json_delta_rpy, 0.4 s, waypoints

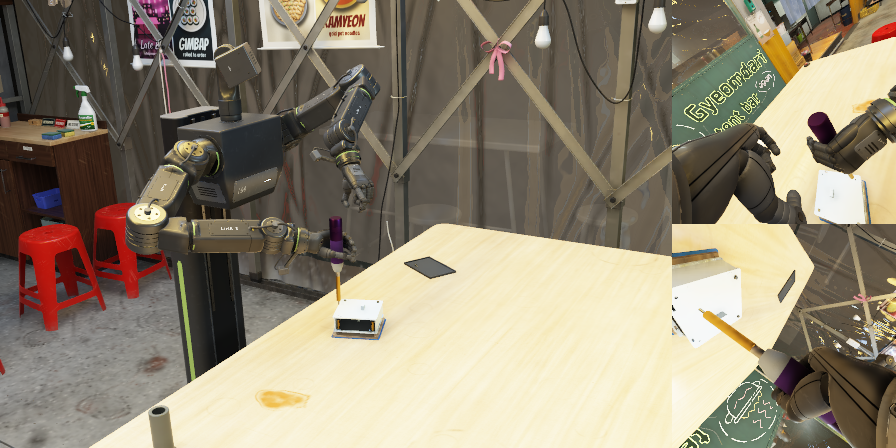R 554 -167 215, 96 6 -26, -8 99 -8, 0, tips 11 40 100, 17 39 104, 3 37 102, -10 38 102, -23 40 91. L 515 -92 307, -2 -12 -99, -90 44 -3, 31, tips 13 -9 91, 13 -69 92, 6 -36 63, -8 -34 56, -18 -33 50. Base. Camera 1445 -1531 837, -54 78 -31, 83 55 -5

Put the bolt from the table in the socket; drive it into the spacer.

{"right": {"position": {"x": 0.6, "y": -3.3, "z": -18.2}, "rotation": {"roll": -1.5, "pitch": 0.2, "yaw": 0.8}, "grip": 0.01, "thumb": {"thumb_x": 7.0, "thumb_y": 26.9, "thumb_z": -17.0}, "index": {"index_x": -1.9, "index_y": -23.2, "index_z": -14.7}, "middle": {"middle_x": 1.0, "middle_y": -3.7, "middle_z": -2.1}, "ring": {"ring_x": 0.0, "ring_y": -0.1, "ring_z": 0.0}, "little": {"little_x": 0.3, "little_y": 0.2, "little_z": 0.5}}, "left": {"position": {"x": 2.2, "y": -23.4, "z": 38.1}, "rotation": {"roll": 6.7, "pitch": -1.1, "yaw": -4.0}, "thumb": {"thumb_x": 0.0, "thumb_y": 0.2, "thumb_z": 0.0}, "index": {"index_x": -0.1, "index_y": 0.0, "index_z": -0.1}, "middle": {"middle_x": 0.0, "middle_y": 0.2, "middle_z": -0.3}, "ring": {"ring_x": 0.0, "ring_y": -0.1, "ring_z": -0.2}, "little": {"little_x": 0.1, "little_y": 0.0, "little_z": -0.6}}}
